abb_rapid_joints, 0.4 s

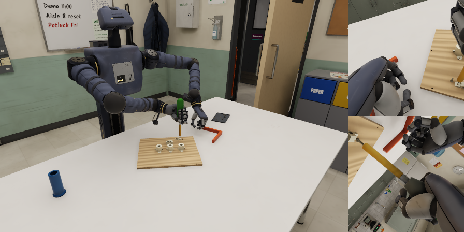R joints 73 1 -115 105 -16 -86 14, 504 115 153, 97 -24 -7, 23 96 -16, 0, tips 36 62 103, 20 34 72, 5 33 72, -9 28 69, -21 27 68. L joints 56 74 -90 117 35 -27 80, 465 243 42, 0 -42 -91, -100 0 0, 3, tips 18 -34 106, 18 -60 108, 6 -43 74, -10 -40 66, -22 -39 60. Torso joints 667. Camera 1186 -616 624, -66 63 -41, 69 73 0
T_ROB_R: MoveAbsJ [73.4,1.1,-115.0,105.3,-16.3,-86.1,13.6], vmax, fine, tool0;
T_ROB_R: g_MoveTo 0.0;
T_ROB_R: Set_thumb [35.8,62.0,103.3];
T_ROB_R: Set_index [19.6,34.4,72.5];
T_ROB_R: Set_middle [5.5,32.8,72.4];
T_ROB_R: Set_ring [-8.5,28.2,68.6];
T_ROB_R: Set_little [-21.0,27.4,67.8];
T_ROB_L: MoveAbsJ [55.7,74.0,-89.5,117.5,34.5,-27.4,79.7], vmax, fine, tool0;
T_ROB_L: g_MoveTo 3.2;
T_ROB_L: Set_thumb [17.6,-33.6,106.2];
T_ROB_L: Set_index [18.0,-60.3,107.9];
T_ROB_L: Set_middle [6.4,-43.3,74.1];
T_ROB_L: Set_ring [-9.6,-40.2,65.7];
T_ROB_L: Set_little [-21.5,-39.0,59.6];
Set_torso [666.8];

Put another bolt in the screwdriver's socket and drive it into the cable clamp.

T_ROB_R: MoveAbsJ [73.1,1.2,-114.9,105.1,-16.2,-85.8,13.8], vmax, fine, tool0;
T_ROB_R: Set_thumb [34.1,65.1,102.5];
T_ROB_R: Set_index [21.4,43.5,55.6];
T_ROB_R: Set_middle [5.2,44.8,55.5];
T_ROB_R: Set_ring [-10.7,44.0,55.0];
T_ROB_R: Set_little [-21.1,38.5,45.9];
T_ROB_L: MoveAbsJ [55.6,74.0,-89.5,117.5,34.5,-27.4,79.7], vmax, fine, tool0;
T_ROB_L: g_MoveTo 3.0;
T_ROB_L: Set_thumb [17.6,-33.4,105.9];
T_ROB_L: Set_index [17.8,-60.2,107.8];
T_ROB_L: Set_middle [6.3,-43.4,74.2];
T_ROB_L: Set_ring [-9.6,-40.4,65.7];
T_ROB_L: Set_little [-21.4,-39.0,59.6];
